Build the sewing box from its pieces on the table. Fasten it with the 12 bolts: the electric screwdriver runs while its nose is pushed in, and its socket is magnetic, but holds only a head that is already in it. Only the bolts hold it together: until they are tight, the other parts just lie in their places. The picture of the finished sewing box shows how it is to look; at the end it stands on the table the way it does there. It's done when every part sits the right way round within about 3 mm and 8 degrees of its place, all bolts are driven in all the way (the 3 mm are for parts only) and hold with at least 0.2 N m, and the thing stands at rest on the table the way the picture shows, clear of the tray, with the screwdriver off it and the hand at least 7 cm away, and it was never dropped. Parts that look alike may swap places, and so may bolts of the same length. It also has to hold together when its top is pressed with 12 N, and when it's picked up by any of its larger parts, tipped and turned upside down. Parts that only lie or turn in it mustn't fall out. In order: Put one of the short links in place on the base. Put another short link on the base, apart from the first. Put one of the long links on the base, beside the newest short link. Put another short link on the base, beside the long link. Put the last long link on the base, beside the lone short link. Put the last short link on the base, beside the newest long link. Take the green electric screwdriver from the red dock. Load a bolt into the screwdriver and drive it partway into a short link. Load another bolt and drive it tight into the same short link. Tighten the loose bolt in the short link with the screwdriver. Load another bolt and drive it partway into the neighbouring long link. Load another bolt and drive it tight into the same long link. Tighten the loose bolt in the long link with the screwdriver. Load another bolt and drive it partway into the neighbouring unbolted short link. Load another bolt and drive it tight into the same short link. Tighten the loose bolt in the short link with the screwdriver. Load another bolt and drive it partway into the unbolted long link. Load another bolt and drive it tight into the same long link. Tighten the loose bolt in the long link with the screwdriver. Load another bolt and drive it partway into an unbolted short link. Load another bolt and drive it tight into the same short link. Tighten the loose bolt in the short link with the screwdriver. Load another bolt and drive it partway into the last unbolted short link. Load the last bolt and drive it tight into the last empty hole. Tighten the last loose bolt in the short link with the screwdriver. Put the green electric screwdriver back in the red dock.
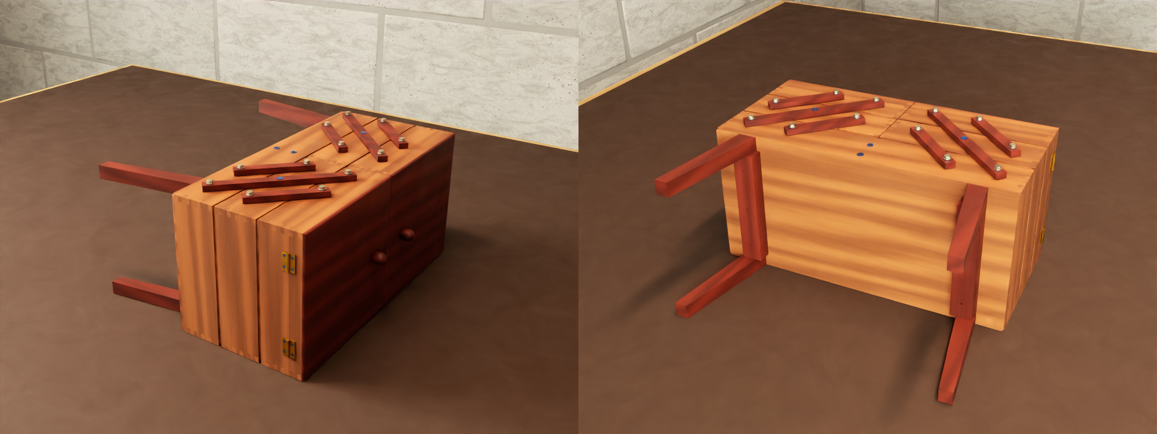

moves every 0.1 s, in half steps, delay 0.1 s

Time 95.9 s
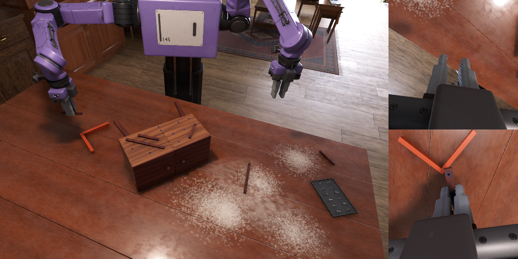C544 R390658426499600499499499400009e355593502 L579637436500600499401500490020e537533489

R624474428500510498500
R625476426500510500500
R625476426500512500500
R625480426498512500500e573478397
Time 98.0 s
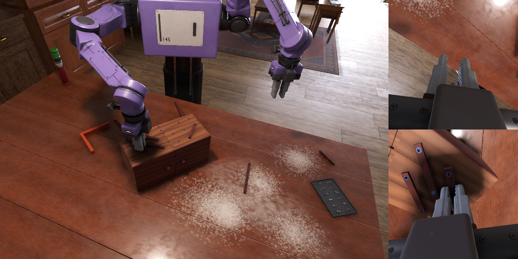C544 R459659387499600499477498403009e408590453 L579637436500600499401500490020e537533489

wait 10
R500504500
R500508500
R500514500
R500516500
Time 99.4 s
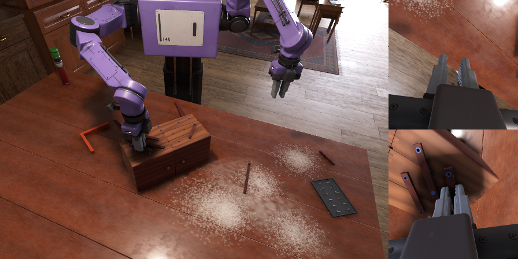C544 R459660387499600499477498403009e408591453 L579637436500600499401500490020e537533489

R500516500
R500514500
R500512500
R500510500
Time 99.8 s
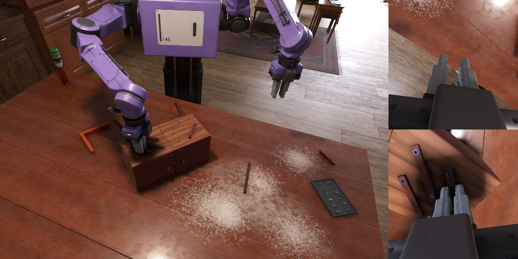C544 R459662387499600499477498403009e409592453 L579637436500600499401500490020e537533489

hold
hold
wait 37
R500502500500500500514 L498502498
R500502500500500500511 L493508491500502500500
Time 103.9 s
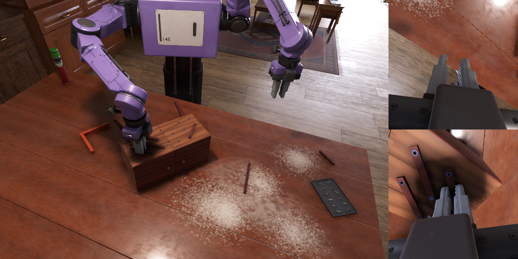C544 R459663387499600498477498403009e409592453 L579637436500600499401500490020e537533489

L489516482500504500500
L484526473500506500500
L479532468500508500500
L476540463500510500500
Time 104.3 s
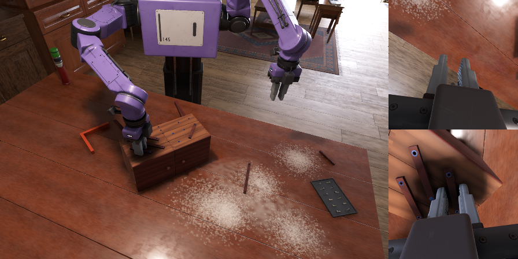C544 R459663387499600498477498403020e409592453 L577639433500600500400500492020e538535485

R500496500 L473546459500510500540
R498480502 L469554454500512500540
R491462507 L469558448498512500532
R472448520e457474515 L467560445498514500500
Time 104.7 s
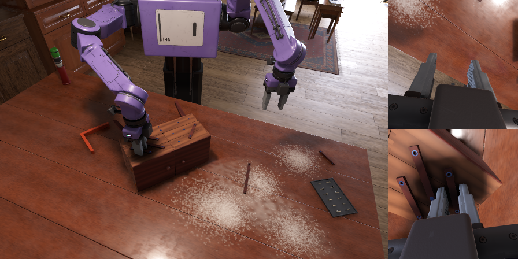C544 R459662387499600498477498403020e408591453 L573647426500600500400500498066e539539478

R451444536 L467562445498514500500e499548449
R428446554 L465564445500514500500
R411448566 L465564445500512500500
R404450573 L465564443498512502500
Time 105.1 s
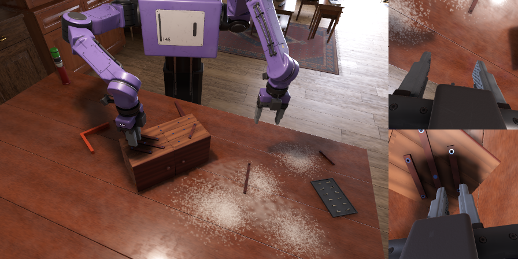C544 R453654391499600498477498403020e400587456 L569656418500600500400500505066e539545472

R401454576 L467564444498512502500
R399458578 L469566446498514502500
R399462580e404488583 L467566445498514500500
R397464579 L467566445498514500500
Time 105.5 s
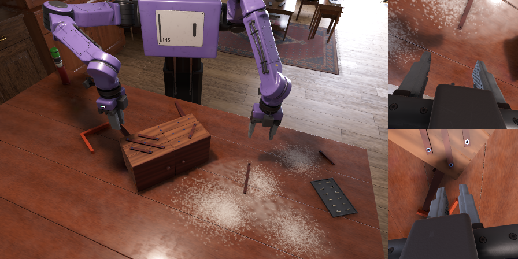C544 R435646404499600497477497403020e379581470 L563667408499600500401499513066e539556463

R397466579 L465564445498512500500
R397468579 L467562447498512500500
R397468579 L470560452498512500500
R397470579 L473556455498512500500
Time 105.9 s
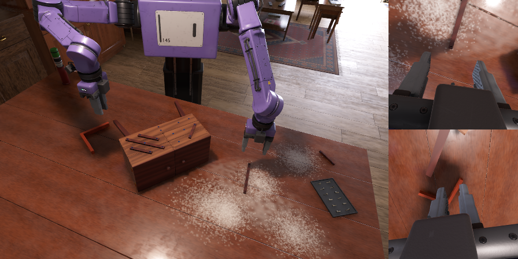C544 R421641414500600497477497403020e368581481 L558676401500600500402500519066e539565458

R397472577 L475554457498510500500
R402478574 L478546464500508500500
R409484569 L481540468500508500500
R423488560 L486534475
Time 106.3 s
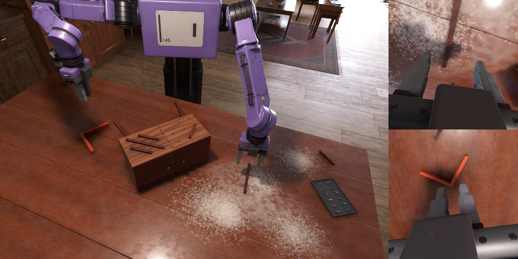C544 R402636427500600497476497403020e356586501 L554686393500600500403500525066e539577453

R436492550 L489530480498506500500
R453498538 L491524484
R467504527 L494520487
R481504515 L495512491
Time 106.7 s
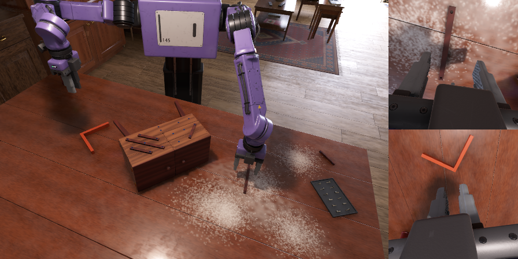C544 R392635435500600498476498403020e353591510 L552691390500600499404500528066e539582452

hold
hold
R500500502
hold
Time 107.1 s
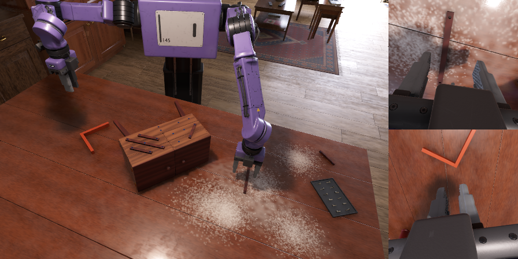C544 R390635436499600498477498403020e353592511 L552692389500600499404500528066e539583451

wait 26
L502500502500500500460
L509506508
L518514513
L527526519e507506497
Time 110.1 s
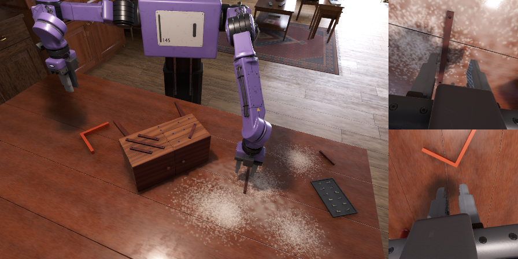C544 R390635436499600499477498403020e353592511 L552692389500600499404500528025e540583451

L529534521
R500500500 L524540516
L515540509
L506532503
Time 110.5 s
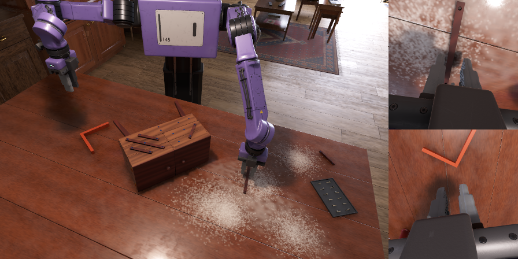C544 R390635436499600499477498403020e353591511 L556697392500600499404500528026e541586451

L502524500
hold
hold
hold
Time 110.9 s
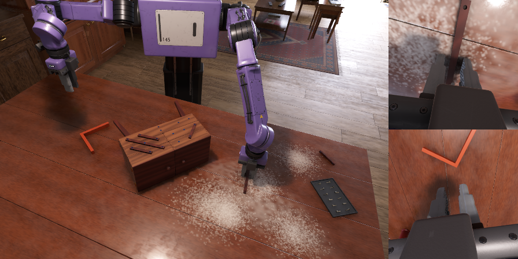C544 R390635436499600499477498403020e353591511 L557701393500600499404500528026e542588450

L500500500500500500474
hold
hold
hold
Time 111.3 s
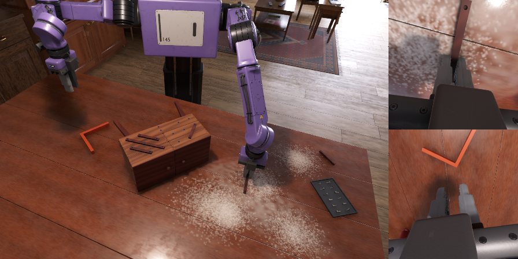C544 R390635436499600499477498403020e353591511 L557701392500600499404500528009e542588450

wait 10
R504498501500502498500 L500496502
R512494500499510494500 L498480502500498502500
R525492498500522488500 L493462505499494504500
R539490497501536480500 L484444509500488510500
R553492497504548474500 L475430516501482516500
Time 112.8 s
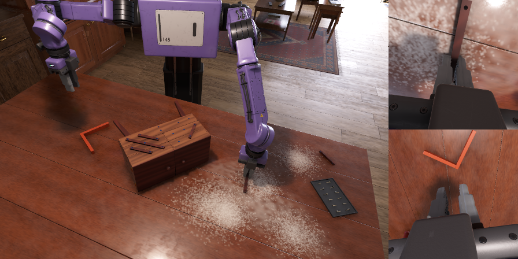C544 R393635436503600498470499405020e353591511 L556698393499600499404499526009e542583451

R564492495507560469500e501504494 L462420522504474525500
R572494494510566463500 L450414528507466530500
R576494493513568462500 L439410534510460536500
R578492493517568460530 L435408537512456539500e523420530
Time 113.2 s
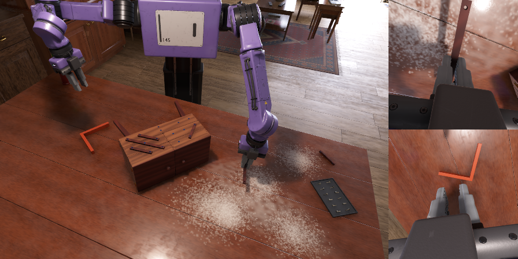C544 R402634435519598499442510419020e353591510 L550686396486599499402487512009e544571455

R578494493521566461500 L430408539515454541500
R579494491525566460500 L430412539517454542500
R577494491527564460500 L429416536521454544500
R577494491531564461500 L429418536523454545500
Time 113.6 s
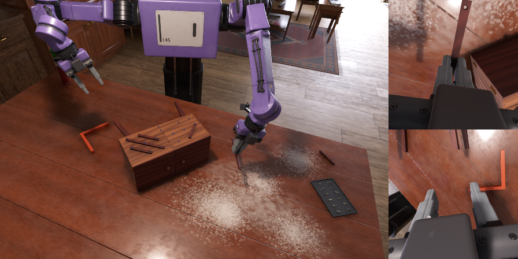C544 R414633434539592499422533447050e354590508 L539671401466594499407466486009e548559460

R576494493533562461500 L428420538525456543500
R578494495537560460500e501510492 L428422540527458543500
R576494497539558460500 L428422540529460544500
R576494497544556459500 L428424540533462544500e538468529
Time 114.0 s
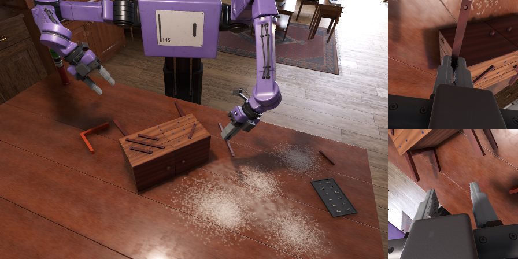C544 R426632433557582500419556484050e354591507 L527658407445584499424450460009e554552466

R576492495546552459500 L430424539535464543500
R576494495550550458500 L433428537537464543500
R574496495552548458500e503506482 L433430537539466543500
R574494495554544459500 L432430539541468544500
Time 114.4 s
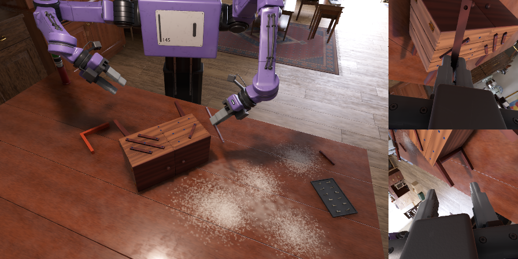C544 R438631433573568500434571523050e355591505 L516646412427569500447444436009e560548470

R574494497556542459500 L434430539541472542500
R572494496558538459500 L435432537543474542500
R572494496562536460500 L437434538543478542500
R570494494564532460500 L437438538545478542500e537508510
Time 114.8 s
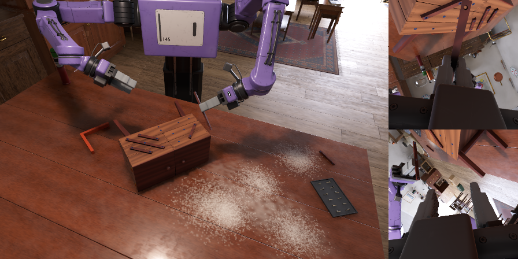C544 R450630432586551501458570558050e356591501 L505635418413550500471451418009e567547473

R570496494564528460500 L437440538548482541500
R570496492566524459500 L437444538548484541500
R570496494566522459500 L439448536546488540500
R570496494566518459500 L445458533544490538500
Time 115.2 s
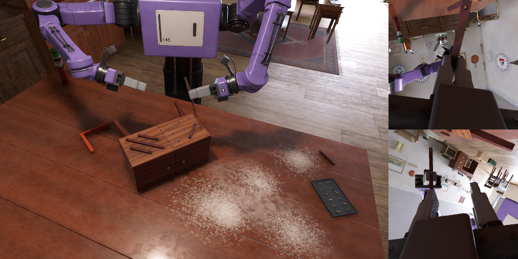C544 R459630432594534501480554582050e357592496 L496626422405532501488467406009e571548474

R566498493563514462500 L452468530540492536500
R560500494559510466500 L459478527537496531500
R551502497550508470500 L463490524532498526500
R541504499541504475500 L470500519525498521500
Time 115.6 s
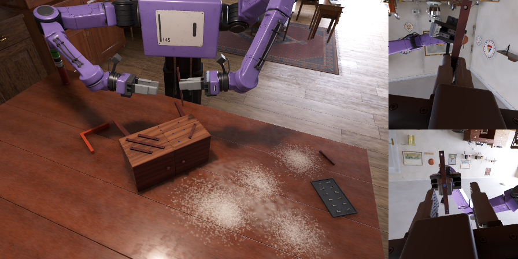C544 R470630431599513502495523597050e361595488 L488620427401512501498487401009e576553472

R531506499532502481500 L479510515516498513500
R519506497520502487500 L488514508511498508500e497520483
R511504498512502492500 L495512505
L498508502
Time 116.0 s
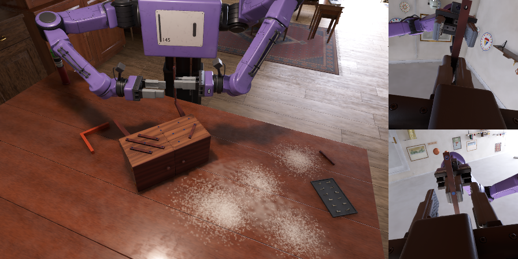C544 R476631431600501501499503600050e364599483 L484621429400502501499499400009e577558468

R502500500502500498500
hold
hold
hold
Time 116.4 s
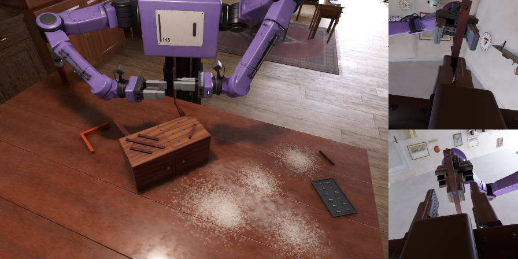C544 R477631431600500501499501600050e364599483 L484622430400501501499500400009e577558468

hold
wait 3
R502500500500500500476
R506500501
R512502500
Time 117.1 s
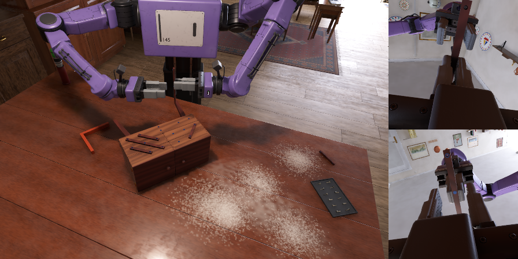C544 R477631431600500501499501600026e364599483 L484622430400501501499500400009e577558468

R520502501
R526504501
R530504501
R531506499
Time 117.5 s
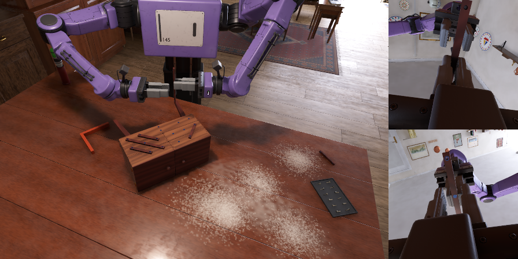C544 R480631431600500501499501600026e365600482 L484622430400501501499500400009e577558468

R527504499
R520502500
R514502498
hold
